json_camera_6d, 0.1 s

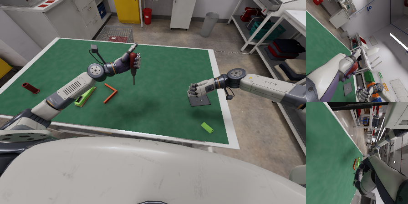R 212 -71 608, -54 -18 82, -73 58 -35, 0, tips 18 40 106, 19 52 107, 6 45 63, -10 43 56, -22 42 51. L -48 -204 498, 98 9 -16, -18 75 -64, 0, tips 67 -95 78, 21 -42 85, 5 -37 79, -11 -35 75, -29 -49 79. Base. Head 9 60. Camera 658, 0 -50 -87
{"right": {"position": [0.212, -0.071, 0.608], "rotation": [0.420, 0.792, 0.443, -0.730, 0.585, -0.354], "gripper": 0.000, "thumb": [0.018, 0.040, 0.106], "index": [0.019, 0.052, 0.107], "middle": [0.006, 0.045, 0.063], "ring": [-0.010, 0.043, 0.056], "little": [-0.022, 0.042, 0.051]}, "left": {"position": [-0.048, -0.204, 0.498], "rotation": [-0.062, -0.655, -0.753, -0.177, 0.750, -0.637], "gripper": 0.000, "thumb": [0.067, -0.095, 0.078], "index": [0.021, -0.042, 0.085], "middle": [0.005, -0.037, 0.079], "ring": [-0.011, -0.035, 0.075], "little": [-0.029, -0.049, 0.079]}, "base": [0.000, 0.000, 0.000], "head": [0.151, 1.047]}

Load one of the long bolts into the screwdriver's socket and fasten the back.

{"right": {"position": [0.193, -0.071, 0.607], "rotation": [0.409, 0.731, 0.546, -0.647, 0.654, -0.392], "gripper": 0.000, "thumb": [0.018, 0.046, 0.102], "index": [0.020, 0.046, 0.104], "middle": [0.006, 0.045, 0.063], "ring": [-0.010, 0.043, 0.056], "little": [-0.021, 0.042, 0.052]}, "left": {"position": [-0.006, -0.209, 0.501], "rotation": [-0.082, -0.659, -0.747, -0.164, 0.749, -0.642], "gripper": 0.000, "thumb": [0.064, -0.096, 0.080], "index": [0.021, -0.042, 0.079], "middle": [0.005, -0.038, 0.073], "ring": [-0.011, -0.035, 0.071], "little": [-0.029, -0.049, 0.079]}, "base": [0.000, 0.000, 0.000], "head": [0.148, 1.046]}
